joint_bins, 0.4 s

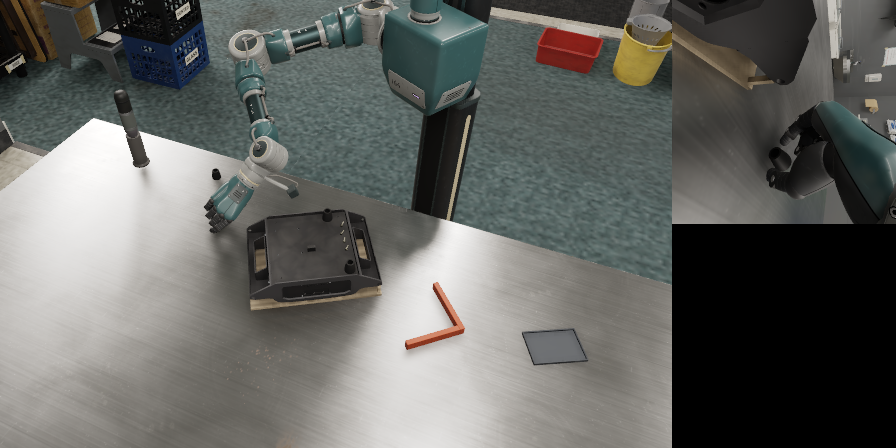R joints 79 29 -102 95 25 -68 42, 636 -66 17, 33 -51 -80, 84 54 0, 20, tips 15 23 124, 15 71 126, 6 43 74, -10 40 66, -22 39 60. Torso joints 599. Base. Camera 1004 898 1010, -43 -56 -71, -80 60 1

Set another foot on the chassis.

125 113 113 126 96 102 132 52 128 128 128 128 128 128 128 128 128 128 128 128 128 128 128 129 128 128 128
